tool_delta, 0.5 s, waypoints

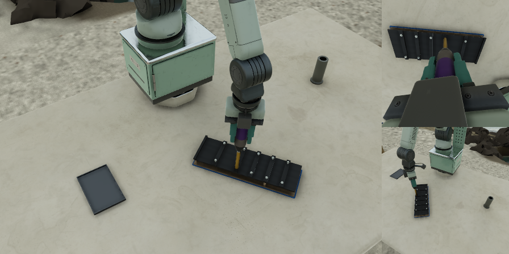R 128 730 668, -1 100 1, -99 -1 12, 33. Camera 898, -1 72 69, 100 1 0

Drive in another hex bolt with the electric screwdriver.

R499500505500500500467
